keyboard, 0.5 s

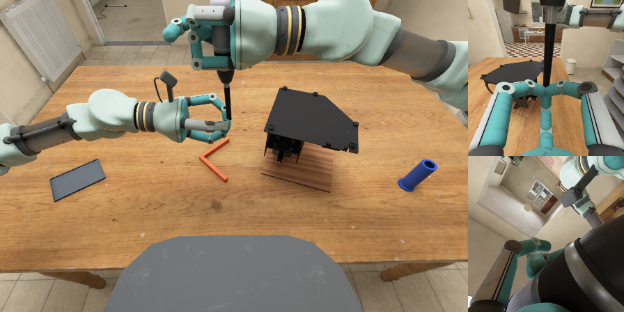R -93 130 322, -100 3 -1, 1 17 -99, 2, tips 0 0 136, -4 -3 82, 14 -16 79. L -6 305 339, 99 10 1, 6 -50 -86, 0, tips 0 7 132, 5 -5 132, -8 -5 132. Base. Camera 593, 0 77 63, 100 0 0

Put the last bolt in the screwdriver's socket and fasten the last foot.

R> d4 r10 z2 index 2 0 1 middle -1 0 3
